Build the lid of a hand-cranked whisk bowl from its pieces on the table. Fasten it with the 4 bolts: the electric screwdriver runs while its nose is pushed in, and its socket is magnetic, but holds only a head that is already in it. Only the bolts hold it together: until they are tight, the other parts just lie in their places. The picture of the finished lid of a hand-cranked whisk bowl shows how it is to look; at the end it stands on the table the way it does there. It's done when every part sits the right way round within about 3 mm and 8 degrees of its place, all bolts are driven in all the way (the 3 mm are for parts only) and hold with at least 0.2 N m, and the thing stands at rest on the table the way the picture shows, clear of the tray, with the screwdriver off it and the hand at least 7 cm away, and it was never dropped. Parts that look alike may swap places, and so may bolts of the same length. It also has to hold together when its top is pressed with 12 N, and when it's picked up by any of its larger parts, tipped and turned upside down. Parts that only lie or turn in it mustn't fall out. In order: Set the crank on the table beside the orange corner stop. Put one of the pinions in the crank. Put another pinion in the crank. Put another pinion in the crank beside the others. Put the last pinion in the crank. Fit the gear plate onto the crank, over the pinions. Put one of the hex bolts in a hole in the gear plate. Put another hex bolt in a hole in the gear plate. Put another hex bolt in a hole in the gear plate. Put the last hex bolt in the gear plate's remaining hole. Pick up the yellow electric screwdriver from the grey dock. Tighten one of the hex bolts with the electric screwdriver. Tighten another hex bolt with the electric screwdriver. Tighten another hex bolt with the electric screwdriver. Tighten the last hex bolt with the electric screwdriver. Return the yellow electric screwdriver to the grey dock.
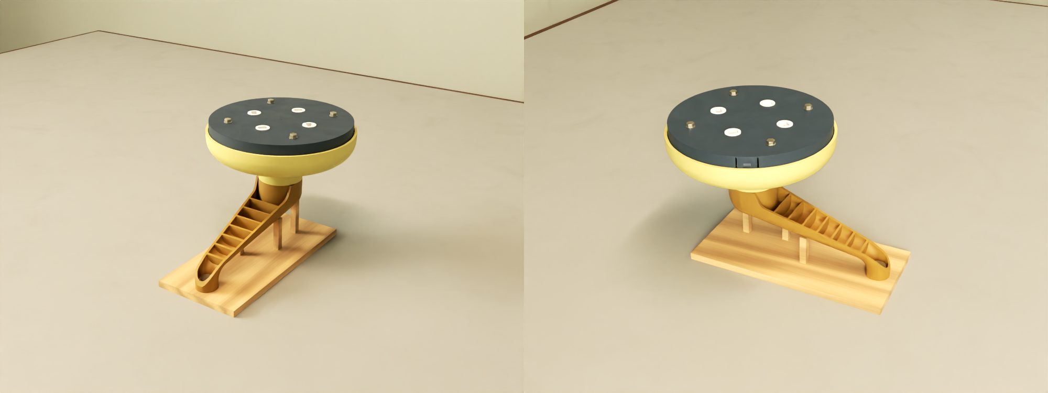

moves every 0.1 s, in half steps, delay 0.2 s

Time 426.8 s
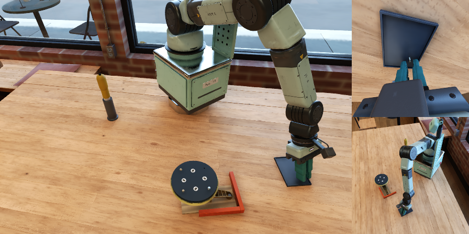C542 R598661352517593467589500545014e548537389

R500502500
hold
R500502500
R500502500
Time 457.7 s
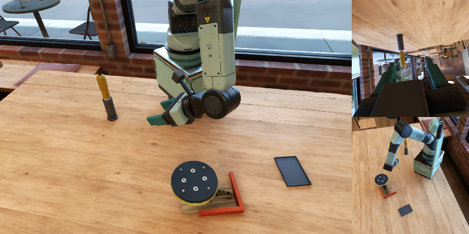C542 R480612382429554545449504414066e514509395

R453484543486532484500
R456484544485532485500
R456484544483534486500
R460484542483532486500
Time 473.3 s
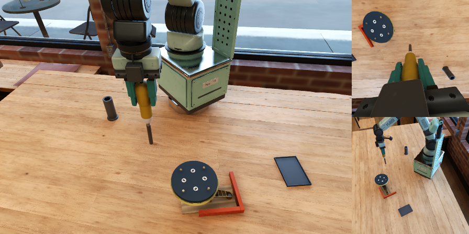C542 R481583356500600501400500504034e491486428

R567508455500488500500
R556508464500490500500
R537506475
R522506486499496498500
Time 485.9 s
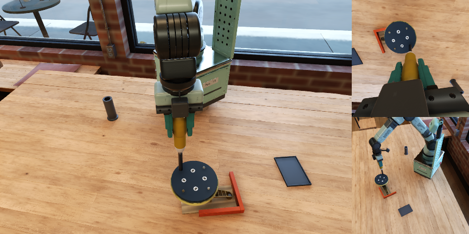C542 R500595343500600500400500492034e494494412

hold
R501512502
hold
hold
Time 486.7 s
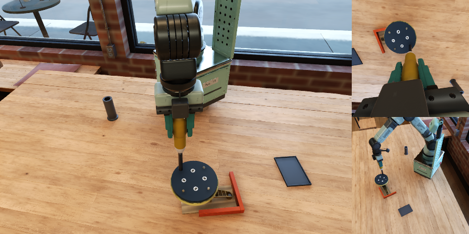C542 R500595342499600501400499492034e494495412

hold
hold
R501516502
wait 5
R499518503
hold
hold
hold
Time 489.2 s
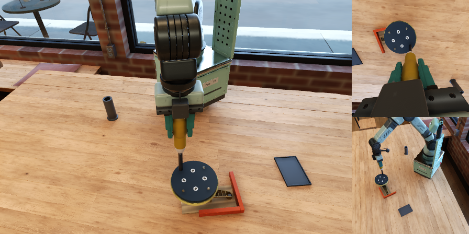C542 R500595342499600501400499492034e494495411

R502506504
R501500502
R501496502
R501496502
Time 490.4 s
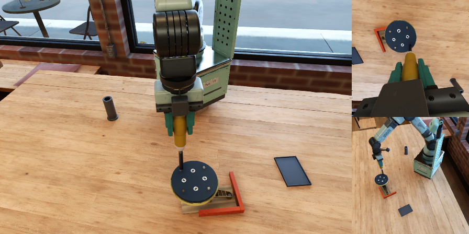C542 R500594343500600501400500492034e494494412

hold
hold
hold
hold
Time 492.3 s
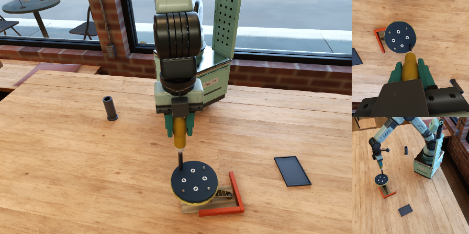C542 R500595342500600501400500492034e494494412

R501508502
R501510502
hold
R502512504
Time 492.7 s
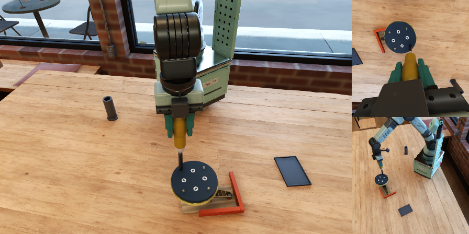C542 R500595342500600501400500492034e494494412

hold
hold
hold
R501512502
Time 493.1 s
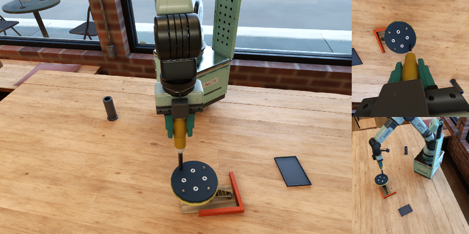C542 R500595342499600501400499492034e494495412

hold
hold
hold
R501514502
hold
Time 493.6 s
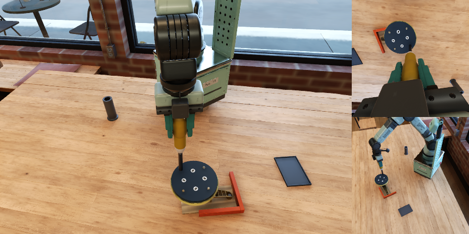C542 R500595342499600501400499492034e494495412

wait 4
R502516504
hold
hold
hold
R501518502
hold
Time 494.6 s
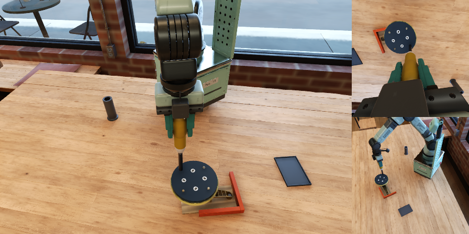C542 R500595342499600501400499493034e494495412

hold
hold
R500520504
hold
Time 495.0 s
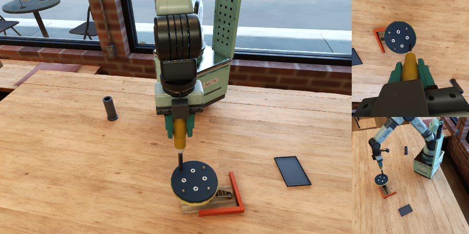C542 R500595342499600501400499493034e494495411

hold
hold
hold
hold
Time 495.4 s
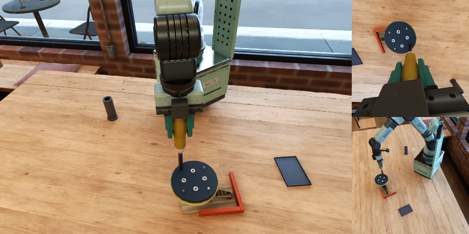C542 R500595342499600501400500492034e494495412

hold
hold
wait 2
R501518502
R501514502
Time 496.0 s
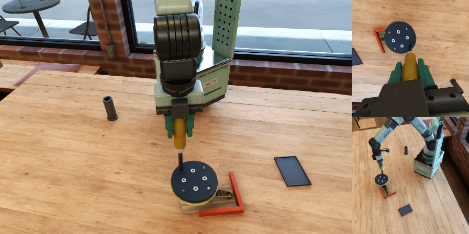C542 R500595342499600501400500492034e494495412

R502510504
R502504504
R501498502
R501494502
R500496500
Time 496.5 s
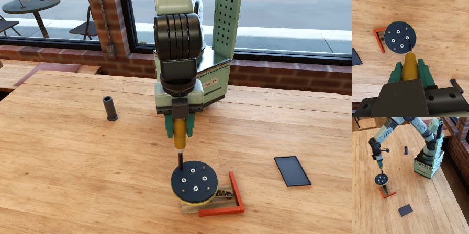C542 R500595342499600501400499492034e494494412

R499498498
hold
R499496498
hold
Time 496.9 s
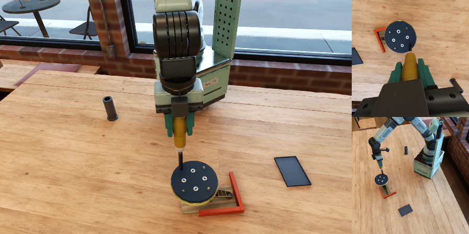C542 R500594342500600501400500492034e494495412

hold
hold
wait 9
R501498497501500502500
hold
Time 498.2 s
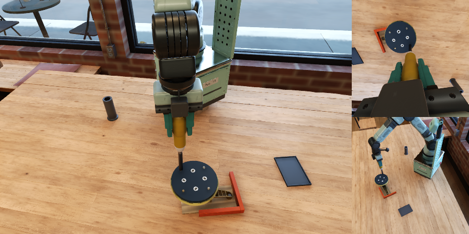C542 R499594342500600501400500492034e493495412

hold
R500500500
R500502500
R500506500
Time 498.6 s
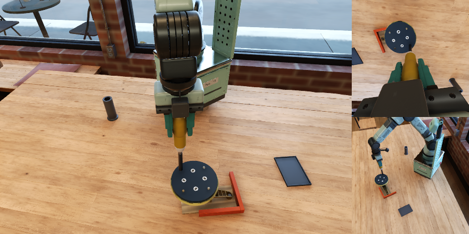C542 R500594342499600502400499492034e494495411

R500506500
R500508500
R500508500500500500500
hold
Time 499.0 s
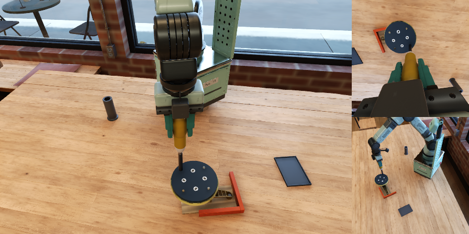C542 R500594342499600502400499493034e494495411

hold
hold
R500508500
hold
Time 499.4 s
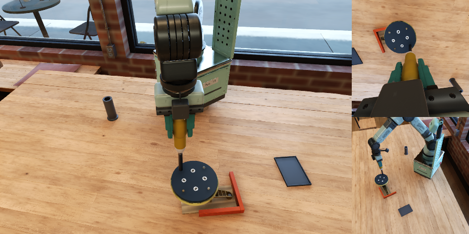C542 R500595342499600502400499493034e494495411

R500510500
R500510500
R500510500
R500510500
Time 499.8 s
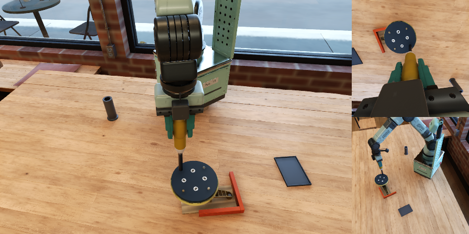C542 R500595342499600503400499493034e494495411

hold
R500512500
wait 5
R501514502
hold
hold
hold
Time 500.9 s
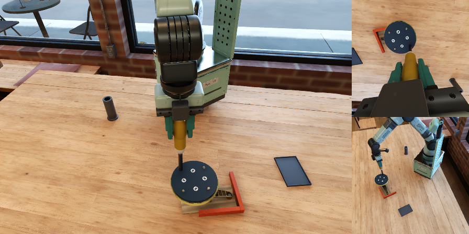C542 R500595342499600503400499493034e494496410

R500516500
hold
hold
hold
hold
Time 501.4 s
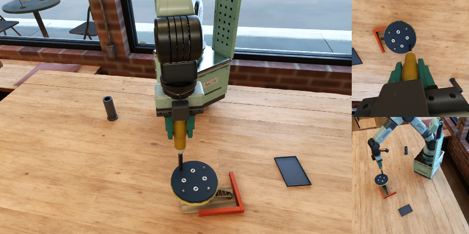C542 R500595342499600503400499493034e494496410

hold
R501518502
hold
hold
hold
hold
R501520502
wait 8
R498516501
R498514501
R501510502
R501508502
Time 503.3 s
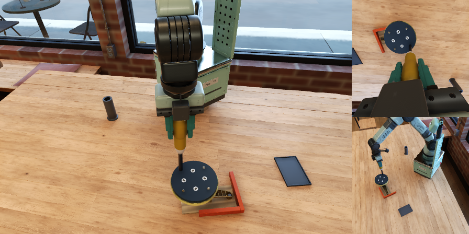C542 R500595342499600503400499492034e494496410

R501506502
R500504500
hold
hold
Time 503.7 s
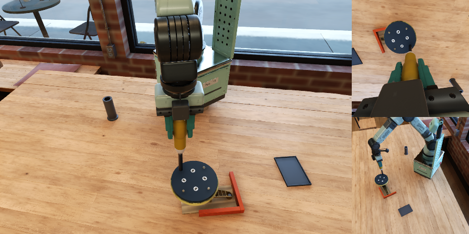C542 R500595342499600502400499493034e494495411

hold
hold
hold
hold
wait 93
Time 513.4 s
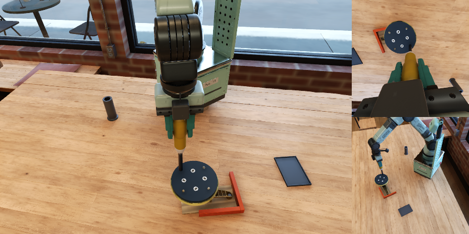C542 R500595342499600502400499492034e494495411

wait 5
R499504503
R499502503
R499500503
R500500504
R500498504497500499500
R498496505
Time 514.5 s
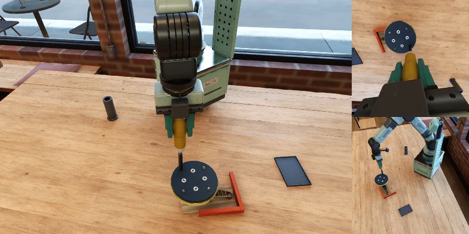C542 R500594342499600502400499493034e494495411

R499494503
R501492502
R503492501
R500490500
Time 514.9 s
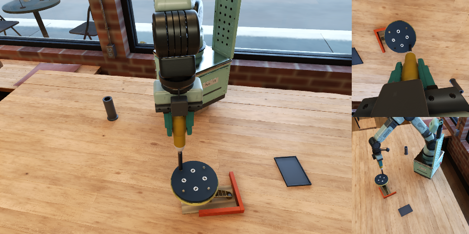C542 R499594343500600501400500493034e494494412

R500488500
R499484498
R501480497
R501474497
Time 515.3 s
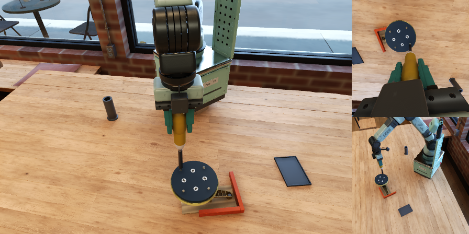C542 R500592343500600501400500493034e494494413

R501472497
R500476496
R501484497
hold
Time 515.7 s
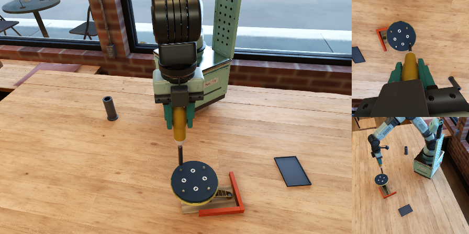C542 R500587342500600501400500492034e494493415

hold
hold
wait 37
R499502498
R496510495
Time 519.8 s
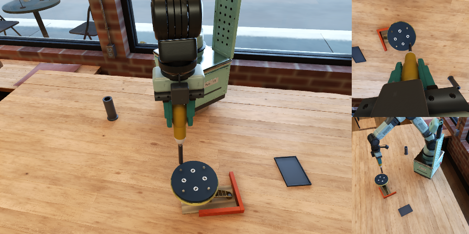C542 R500586342500600501400500493034e494492415

R493520494
R490528492
R492530493
R494526496
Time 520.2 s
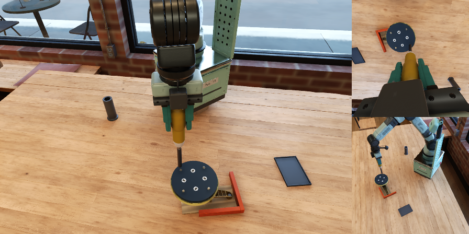C542 R499589341500600501400500492034e494493414

R497518499
R501512502
R501508502
R501502502
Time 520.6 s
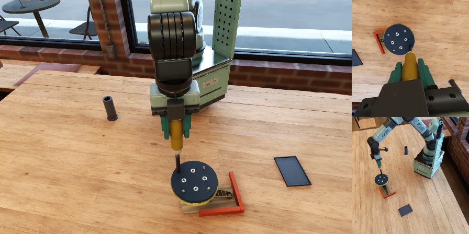C542 R498594340500600501400500493034e493495411

hold
hold
hold
hold
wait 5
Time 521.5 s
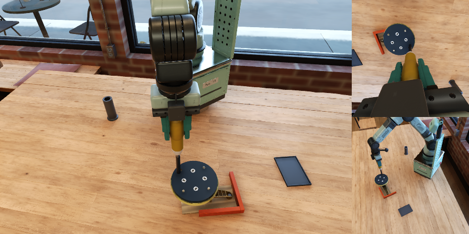C542 R498595340500600501400500493034e493496411

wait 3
R501498502
hold
R501498502502500499500
R501498502
hold
hold
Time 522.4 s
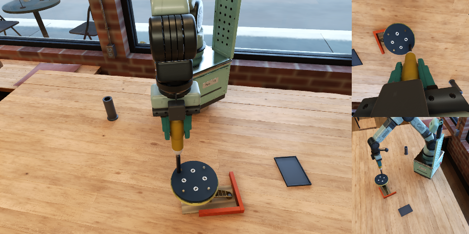C542 R498595341500600501400500493034e493495411

hold
hold
hold
hold
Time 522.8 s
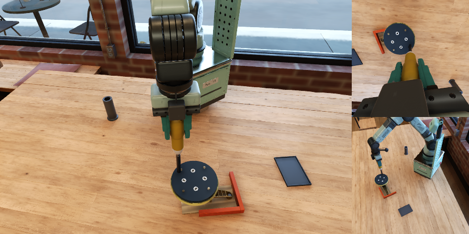C542 R498595341500600501400500493034e493495411

hold
hold
hold
hold
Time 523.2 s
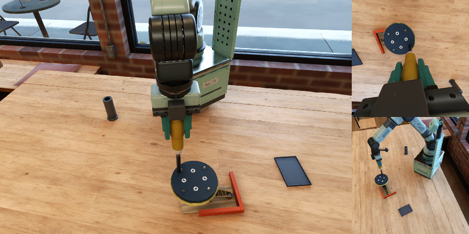C542 R498595341500600501400500493034e493495411

hold
hold
R500498500
R500492500
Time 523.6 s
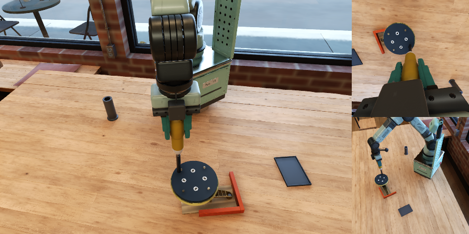C542 R498595341500600501400500493034e493495411

R499486498
R502474499
R506464504499500498500
R509462505
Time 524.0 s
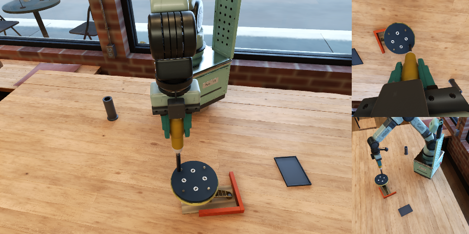C542 R498593341500600502400500493034e493495411

R509468505498500501500
R506480504
hold
hold
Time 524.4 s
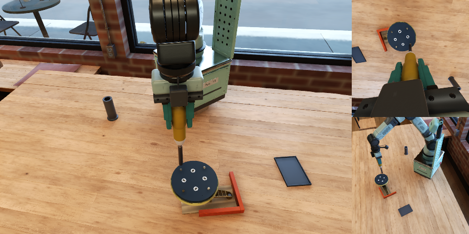C542 R500586342500600501400500492034e494493414

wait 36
R500494500
R500490500
R506486495
R514484487
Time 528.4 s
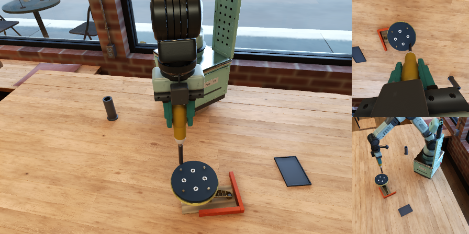C542 R500586342500600501400500493034e494492415

R525488478
R535496471
R545504464
R549508458
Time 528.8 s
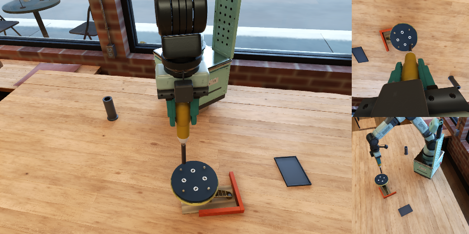C542 R502583339500600501400500493034e495493414

R549508458
R546508462
R535506471
R522504481
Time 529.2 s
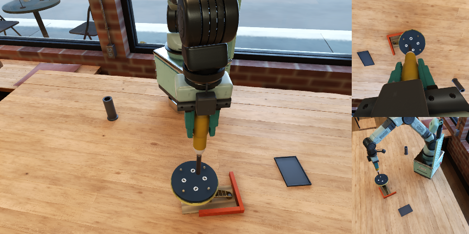C542 R512585331500600501400500492034e499498406

R513502490
hold
hold
hold
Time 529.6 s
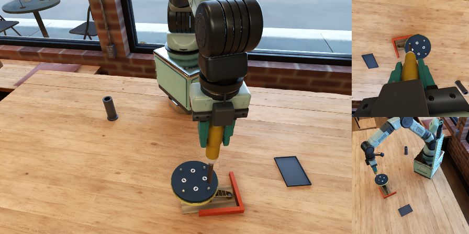C542 R517586327500600501400500493034e501502402

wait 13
R500502500
R501510502
R500520504
R500530504
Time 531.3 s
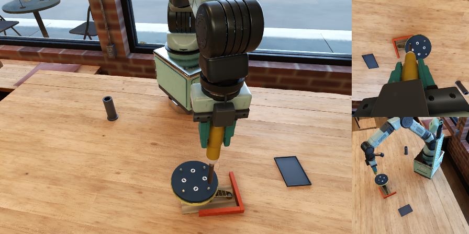C542 R517586327500600501400500492034e501502402

R500528504
R499520503
R500510500
hold
